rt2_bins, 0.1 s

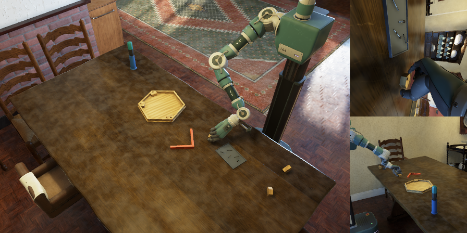R 534 -96 778, 20 -67 -72, 96 28 0, 33, tips 15 13 124, 15 80 125, 6 43 74, -10 40 66, -22 39 59. Base. Camera 1363 521 2011, -46 -51 -72, -73 68 -2

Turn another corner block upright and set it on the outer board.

0 128 128 129 132 130 128 166 128 128 128 128 128 128 128 128 128 128 128 128 128 128 128 128 128 128
